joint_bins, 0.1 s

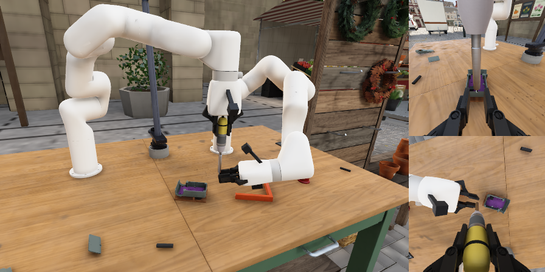R joints 33 23 20 81 -7 77 65, 449 108 267, -1 0 -100, -22 -98 0, 31. L joints -37 50 41 110 36 78 -138, 459 129 93, -48 -85 -21, -87 50 0, 24. Camera 1054 -230 480, -86 39 -33, 41 91 3

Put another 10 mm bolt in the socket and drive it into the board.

128 127 128 129 128 128 128 0 129 131 126 126 126 128 127 172
